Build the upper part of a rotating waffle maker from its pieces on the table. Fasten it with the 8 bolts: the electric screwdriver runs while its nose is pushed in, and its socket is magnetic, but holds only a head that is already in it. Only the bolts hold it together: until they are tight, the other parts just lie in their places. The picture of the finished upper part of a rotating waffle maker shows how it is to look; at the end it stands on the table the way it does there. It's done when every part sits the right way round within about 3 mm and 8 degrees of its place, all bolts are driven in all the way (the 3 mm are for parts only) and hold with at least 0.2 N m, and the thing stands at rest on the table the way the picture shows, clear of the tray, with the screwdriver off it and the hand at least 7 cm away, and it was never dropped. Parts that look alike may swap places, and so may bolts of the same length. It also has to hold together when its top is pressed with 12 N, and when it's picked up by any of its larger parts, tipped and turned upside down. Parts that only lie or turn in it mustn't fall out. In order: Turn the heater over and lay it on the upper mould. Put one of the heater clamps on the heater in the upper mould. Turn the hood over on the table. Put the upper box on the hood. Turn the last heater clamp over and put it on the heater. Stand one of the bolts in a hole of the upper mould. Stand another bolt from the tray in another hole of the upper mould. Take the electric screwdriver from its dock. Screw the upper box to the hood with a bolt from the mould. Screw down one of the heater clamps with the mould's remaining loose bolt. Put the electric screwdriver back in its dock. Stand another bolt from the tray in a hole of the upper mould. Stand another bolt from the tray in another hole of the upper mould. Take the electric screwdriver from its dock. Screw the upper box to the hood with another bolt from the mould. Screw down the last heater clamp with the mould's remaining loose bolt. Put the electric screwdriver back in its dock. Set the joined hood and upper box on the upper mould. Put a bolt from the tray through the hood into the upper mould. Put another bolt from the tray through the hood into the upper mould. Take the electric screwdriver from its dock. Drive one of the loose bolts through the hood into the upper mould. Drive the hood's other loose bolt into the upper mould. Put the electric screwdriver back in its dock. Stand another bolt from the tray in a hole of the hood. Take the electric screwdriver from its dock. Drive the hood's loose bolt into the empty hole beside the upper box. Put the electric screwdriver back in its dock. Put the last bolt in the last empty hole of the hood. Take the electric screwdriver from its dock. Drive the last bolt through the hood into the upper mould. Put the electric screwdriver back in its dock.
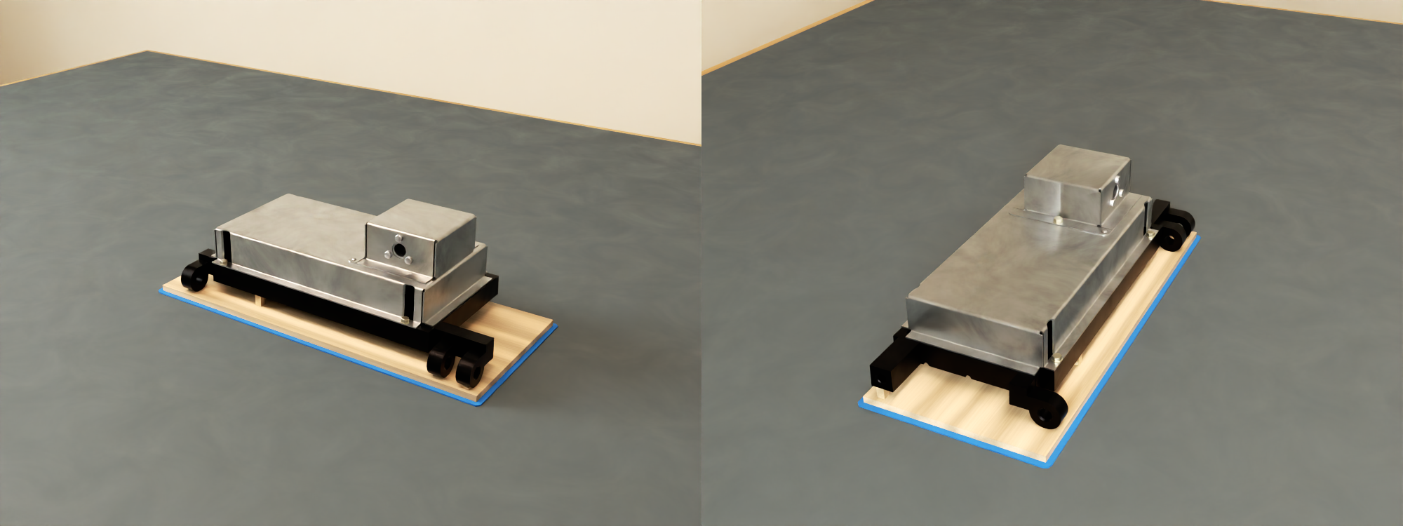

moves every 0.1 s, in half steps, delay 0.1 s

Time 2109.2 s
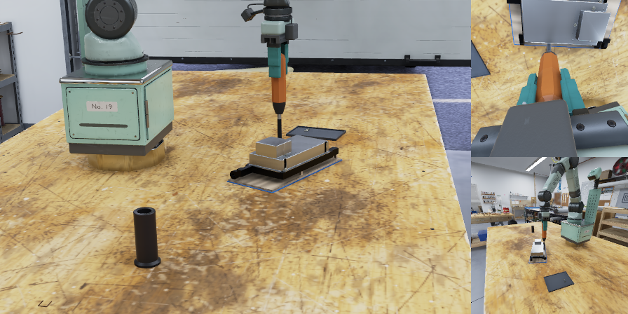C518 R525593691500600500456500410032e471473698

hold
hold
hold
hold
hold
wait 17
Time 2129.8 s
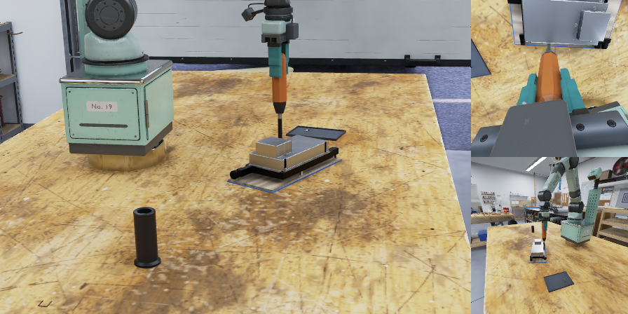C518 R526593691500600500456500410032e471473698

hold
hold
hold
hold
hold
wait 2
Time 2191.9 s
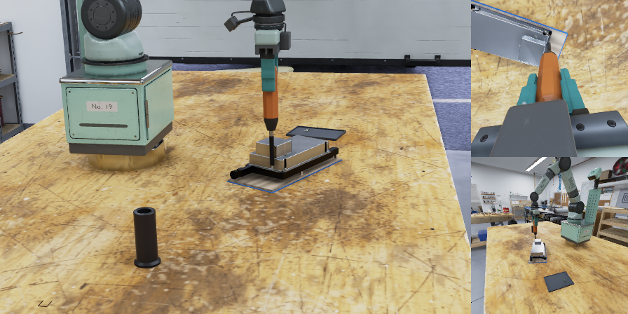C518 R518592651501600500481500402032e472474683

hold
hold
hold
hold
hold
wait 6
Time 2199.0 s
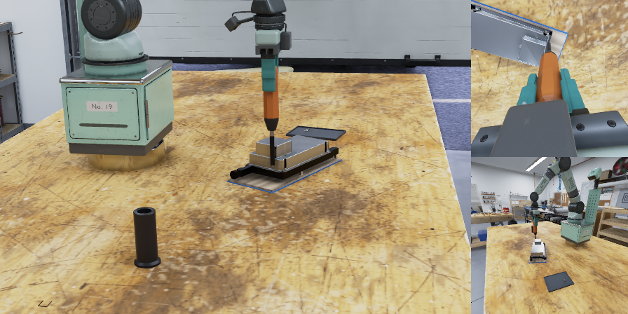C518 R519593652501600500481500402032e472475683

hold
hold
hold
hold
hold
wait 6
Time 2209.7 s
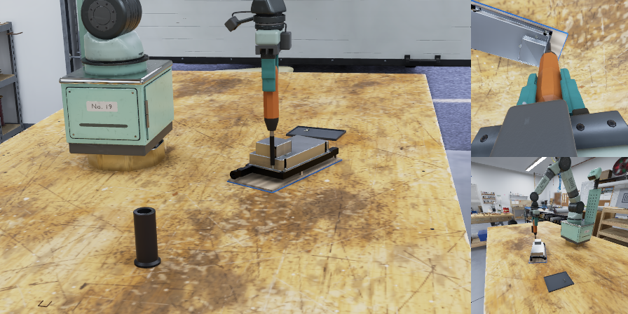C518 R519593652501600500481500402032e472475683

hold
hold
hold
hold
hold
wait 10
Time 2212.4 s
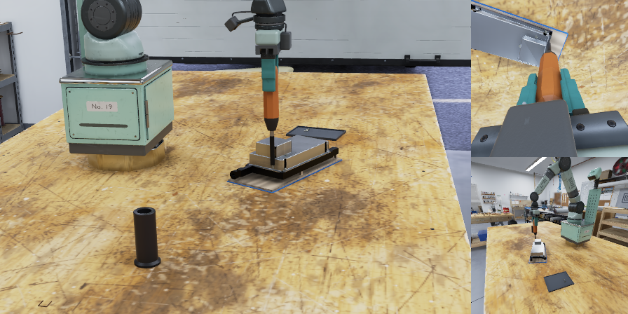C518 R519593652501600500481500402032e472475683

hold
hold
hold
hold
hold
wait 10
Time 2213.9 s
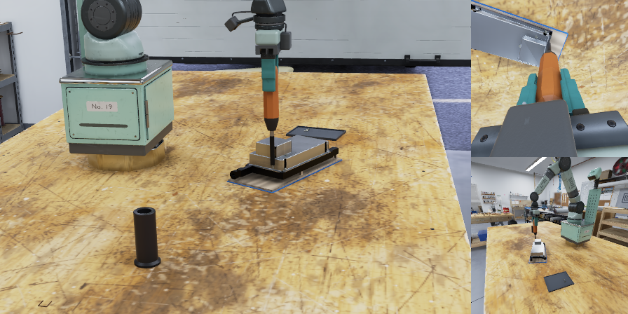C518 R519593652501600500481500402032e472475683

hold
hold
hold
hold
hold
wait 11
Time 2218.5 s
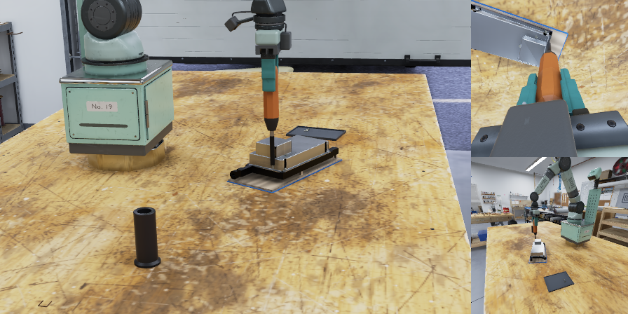C518 R519593652501600500481500402032e472475683

hold
hold
hold
hold
hold
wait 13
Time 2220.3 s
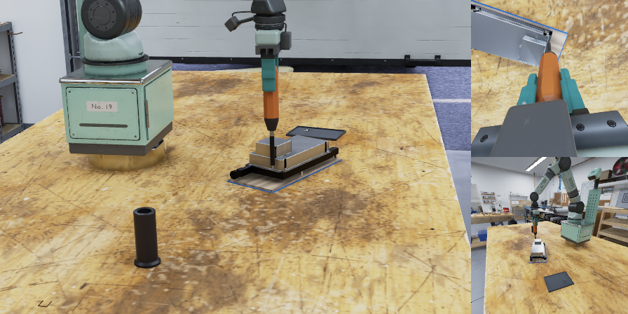C518 R519593652501600500481500402032e472475683

hold
hold
hold
hold
hold
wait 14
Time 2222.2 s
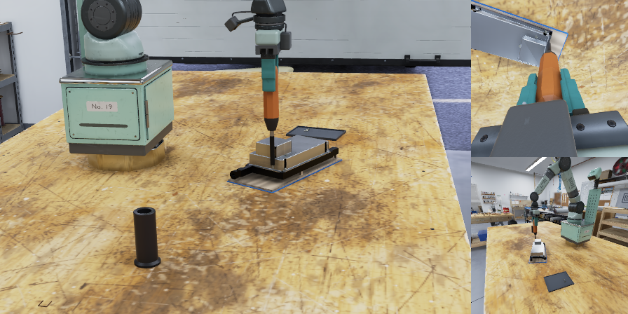C518 R519593652501600500481500402032e472475683

hold
hold
R500498503
R499498504
hold
hold
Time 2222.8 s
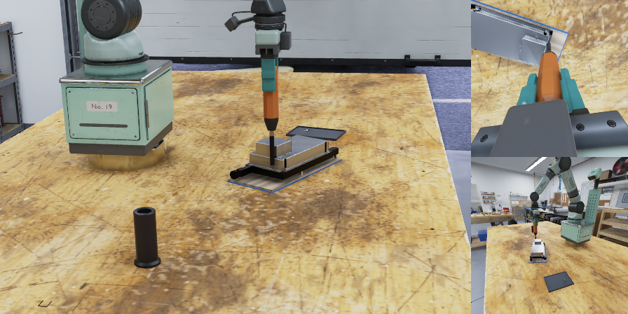C518 R519593652501600500481500402032e472474683

hold
hold
hold
hold
hold
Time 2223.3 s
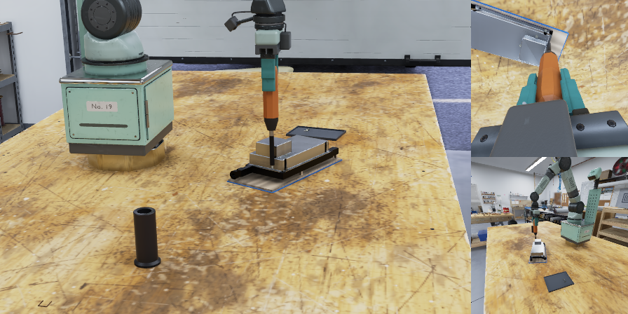C518 R519593652501600500481500402032e472474683

hold
hold
hold
hold
hold
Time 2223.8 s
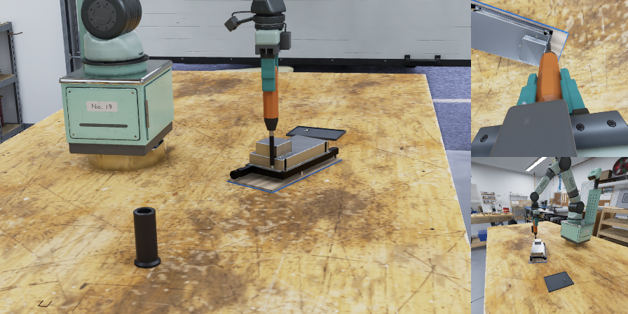C518 R519593652501600500481500402032e472474683

hold
hold
hold
hold
hold
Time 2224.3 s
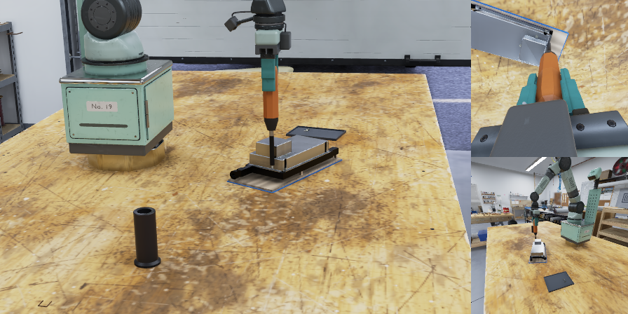C518 R519593652501600500481500402032e472474683

hold
hold
hold
hold
hold
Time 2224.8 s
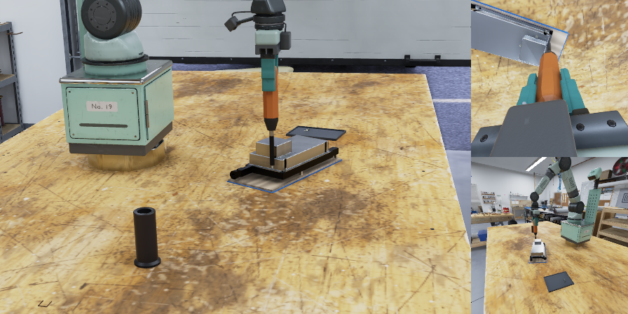C518 R519593652501600500481500402032e472474683

hold
hold
hold
hold
hold
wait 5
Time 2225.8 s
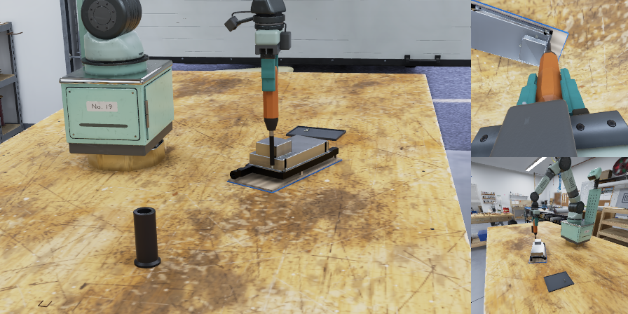C518 R519593652501600500481500402032e472474683

hold
hold
hold
hold
hold
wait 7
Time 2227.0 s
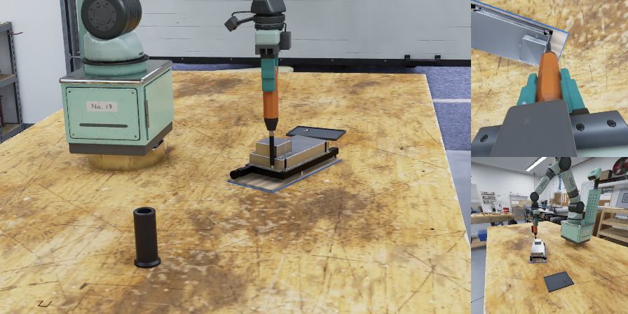C518 R519593652501600500481500402032e472474683

hold
hold
hold
hold
hold
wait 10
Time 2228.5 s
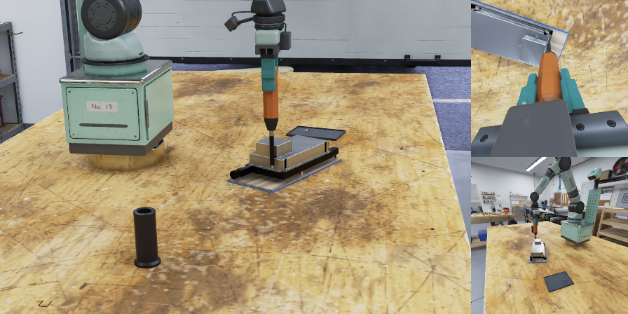C518 R519593652501600500481500402032e472474683

hold
hold
hold
hold
hold
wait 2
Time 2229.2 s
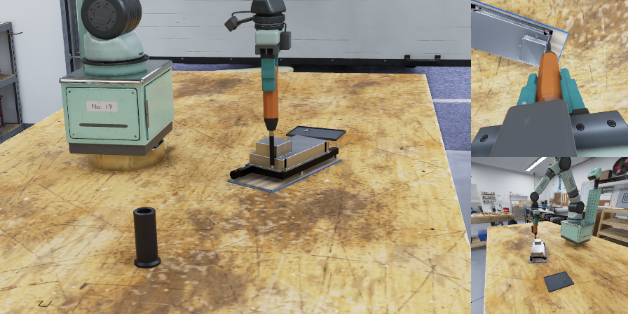C518 R519593652501600500481500402032e472474683

hold
hold
hold
hold
hold
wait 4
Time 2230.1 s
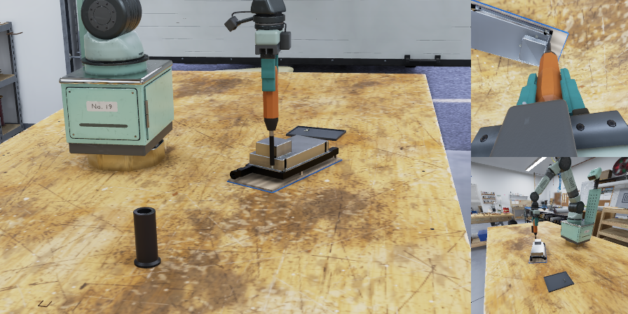C518 R519593652501600500481500402032e472474683

hold
hold
hold
hold
hold
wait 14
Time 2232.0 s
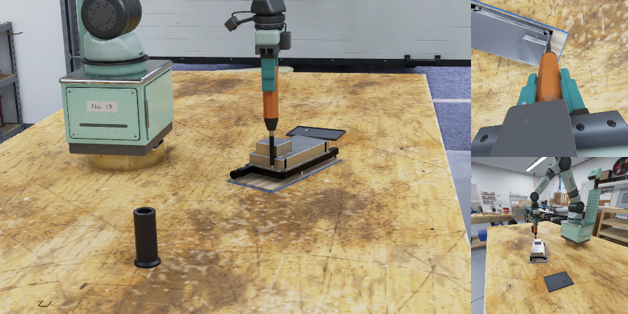C518 R519593652501600500481500402032e472474683

hold
hold
hold
hold
hold
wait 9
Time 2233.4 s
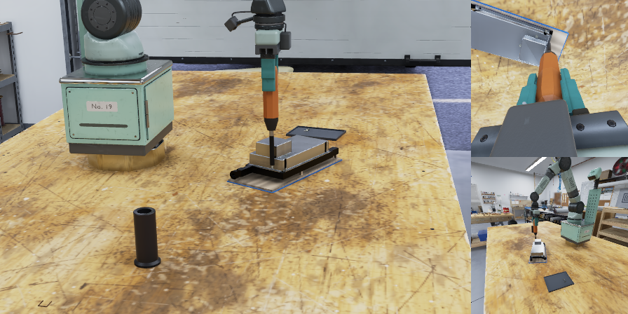C518 R519593652501600500481500402032e472474683

hold
hold
hold
hold
hold
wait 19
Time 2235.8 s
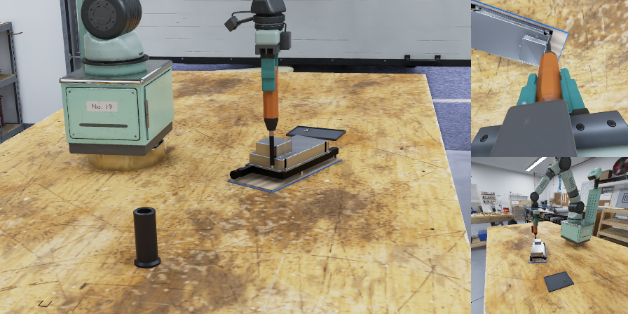C518 R519593652501600500481500402032e472474683

hold
hold
hold
hold
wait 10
R499498502
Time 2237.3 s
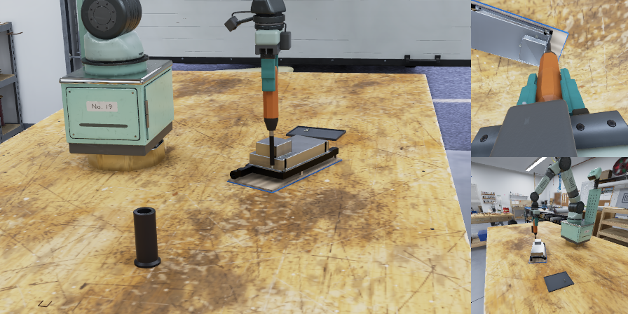C518 R519593652501600500481500402032e472474683

hold
R499496502
hold
hold
hold
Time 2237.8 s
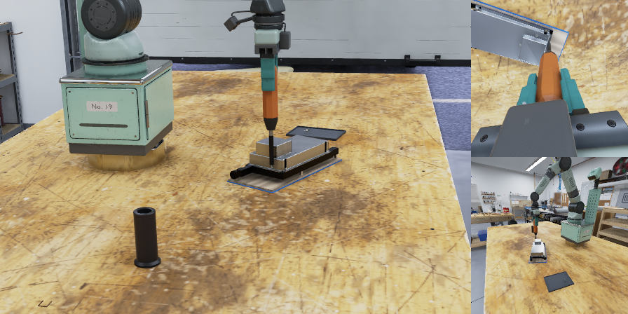C518 R518592652501600500481500402032e471474683

hold
hold
hold
hold
hold
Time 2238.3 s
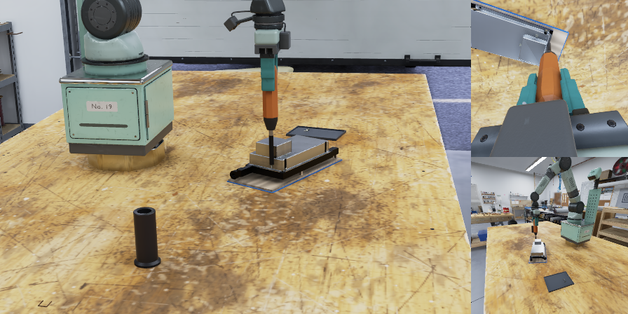C518 R518592652501600500481500402032e471474683

hold
hold
hold
hold
hold
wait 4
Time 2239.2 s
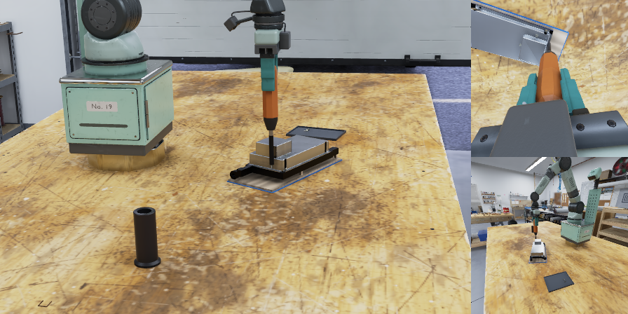C518 R518592652501600500481500402032e471474683

hold
hold
hold
hold
hold
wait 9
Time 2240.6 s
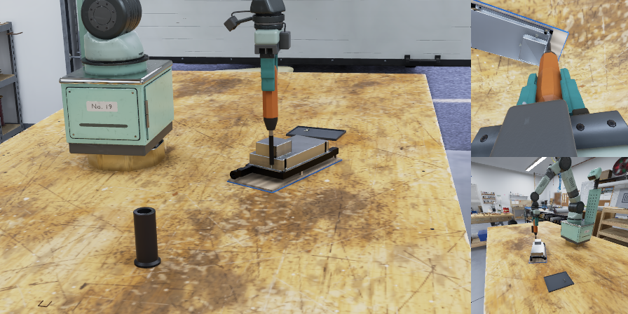C518 R518592652501600500481500402032e471474683

hold
hold
hold
hold
hold
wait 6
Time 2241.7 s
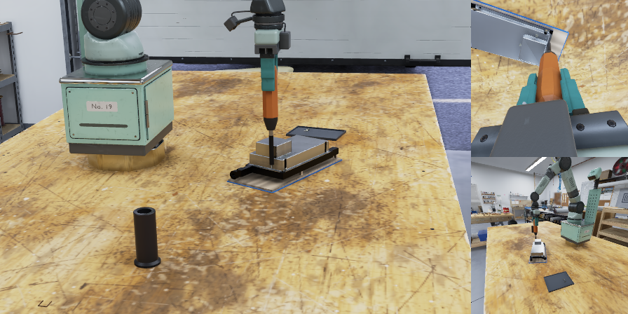C518 R518592652501600500481500402032e471474683

hold
hold
hold
hold
hold
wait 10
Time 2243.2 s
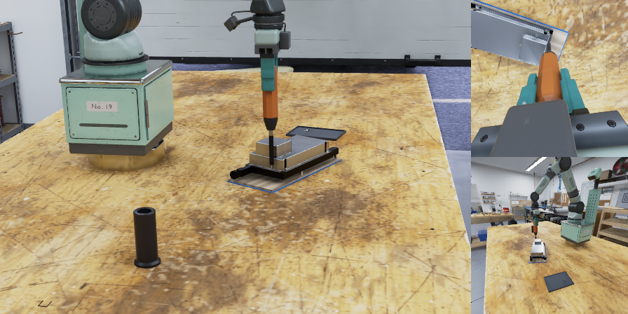C518 R518592652501600500481500402032e471474683

hold
hold
hold
hold
hold
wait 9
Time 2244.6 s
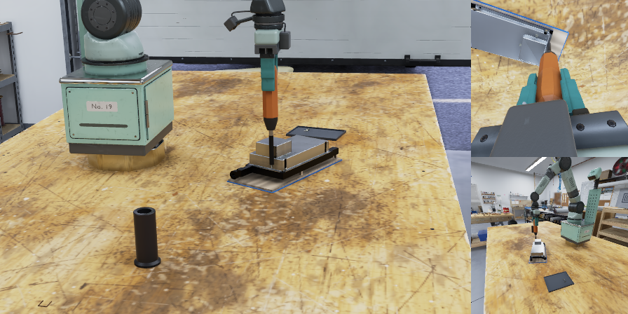C518 R518592652501600500481500402032e471474683

hold
hold
hold
hold
hold
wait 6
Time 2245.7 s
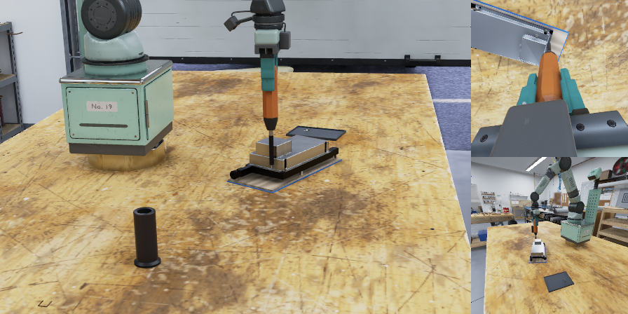C518 R518592652501600500481500402032e471474683

hold
hold
hold
hold
hold
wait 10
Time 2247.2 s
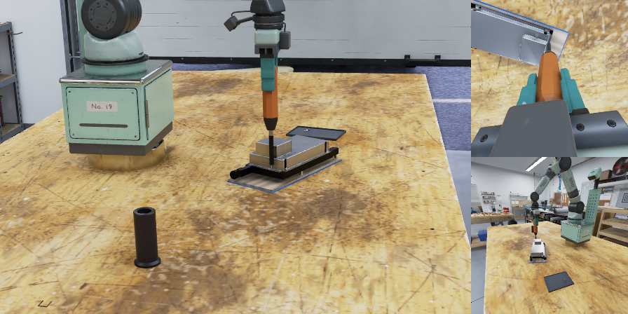C518 R518592652501600500481500402032e471474683

hold
hold
hold
hold
hold
hold
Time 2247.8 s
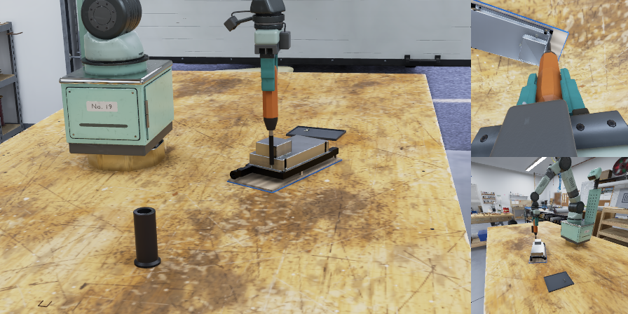C518 R518592652501600500481500402032e471474683

hold
hold
hold
hold
hold
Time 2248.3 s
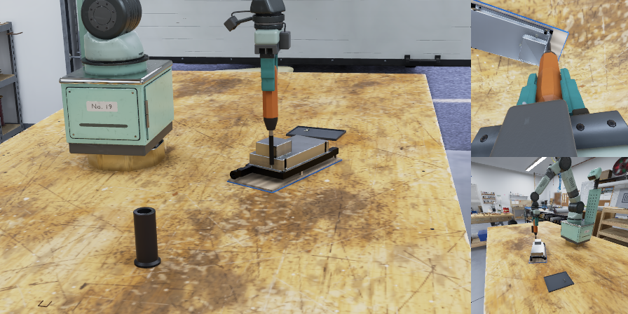C518 R518592652501600500481500402032e471474683

hold
hold
hold
hold
hold
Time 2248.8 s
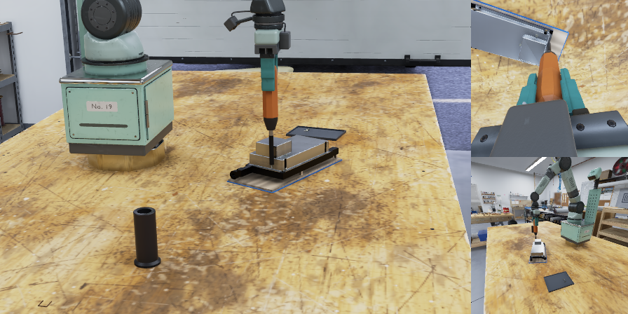C518 R518592652501600500481500402032e471474683

hold
hold
hold
hold
hold
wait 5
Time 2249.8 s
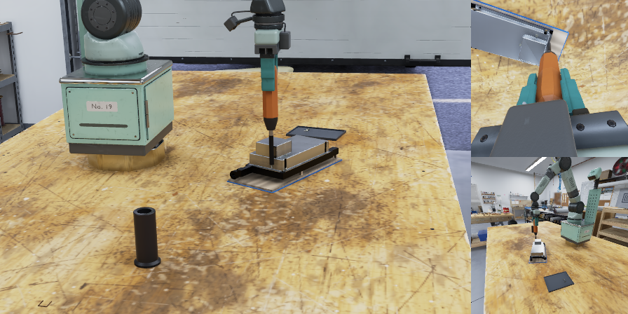C518 R518592652501600500481500402032e471474683

hold
hold
hold
hold
hold
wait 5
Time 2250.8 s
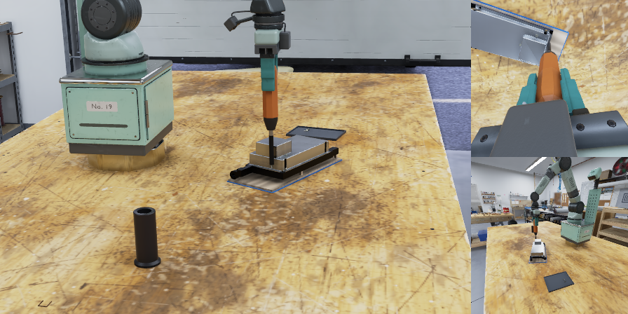C518 R518592652501600500481500402032e471474683

hold
hold
hold
hold
hold
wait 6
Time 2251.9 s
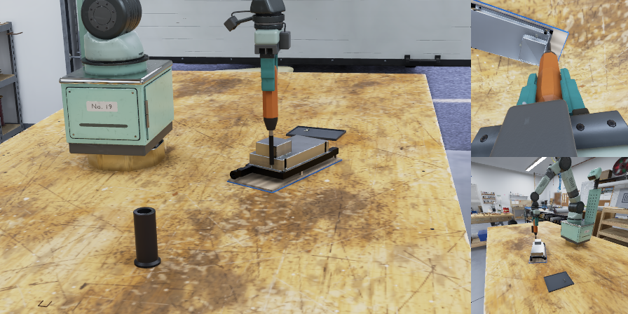C518 R518592652501600500481500402032e471474683

R499498502
R497498503
hold
hold
hold
